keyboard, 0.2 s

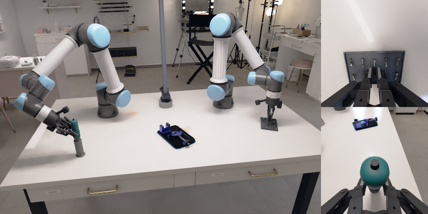R -456 641 1057, 73 68 9, 12 0 -99, 35. L 657 742 1332, 0 100 0, 35 0 94, 10. Camera 785, -1 44 90, 100 3 0

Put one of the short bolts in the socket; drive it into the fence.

R> x10
